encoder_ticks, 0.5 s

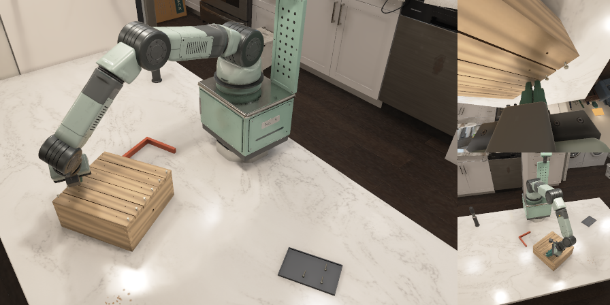R joints -10 67 -2 63 -31 71 -49, 573 -53 123, -19 -54 -82, 96 -29 -2, 6. Camera 762 914 913, -48 -62 -62, -79 61 0
1936,2811,2030,2770,1695,2851,1495,6

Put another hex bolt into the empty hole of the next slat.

1935,2819,2030,2765,1695,2849,1497,0
